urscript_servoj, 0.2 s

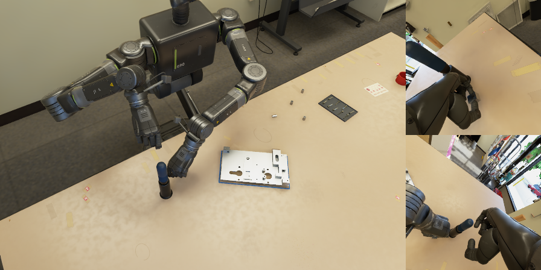R joints 91 75 -51 126 75 -97 55, 437 -335 236, 1 0 -100, 98 -18 1, 16, tips 17 25 106, 17 69 108, 6 43 74, -10 40 66, -21 39 60. L joints 90 -13 -92 65 80 -49 2, 456 -269 20, 0 0 -100, -23 97 0, 6, tips 18 -32 106, 19 -60 108, 6 -45 63, -10 -43 56, -22 -41 51. Torso joints 183. Base. Camera 1074 -558 1057, -54 35 -77, 54 84 0
servoj([1.5930, 1.3066, -0.8846, 2.1979, 1.3036, -1.6951, 0.9540]) # right
rq_move(212) # right
set_thumb([0.017, 0.025, 0.106]) # right
set_index([0.017, 0.069, 0.108]) # right
set_middle([0.006, 0.043, 0.074]) # right
set_ring([-0.010, 0.040, 0.066]) # right
set_little([-0.021, 0.039, 0.060]) # right
servoj([1.5638, -0.2247, -1.6090, 1.1405, 1.3931, -0.8524, 0.0427]) # left
rq_move(240) # left
set_thumb([0.018, -0.032, 0.106]) # left
set_index([0.019, -0.060, 0.108]) # left
set_middle([0.006, -0.045, 0.063]) # left
set_ring([-0.010, -0.043, 0.056]) # left
set_little([-0.022, -0.041, 0.051]) # left
set_torso([0.183])
set_base([0.000, 0.000, 0.0000])

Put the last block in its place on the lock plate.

servoj([1.5949, 1.3046, -0.8839, 2.1980, 1.3041, -1.6978, 0.9549]) # right
set_index([0.017, 0.070, 0.108]) # right
set_ring([-0.010, 0.040, 0.065]) # right
set_little([-0.021, 0.039, 0.059]) # right
servoj([1.6214, -0.1715, -1.5925, 1.2154, 1.3953, -0.8844, 0.1194]) # left
rq_move(255) # left
set_thumb([0.018, -0.038, 0.103]) # left
set_index([0.020, -0.051, 0.104]) # left
set_little([-0.021, -0.041, 0.051]) # left
set_base([0.000, 0.000, -0.0002])
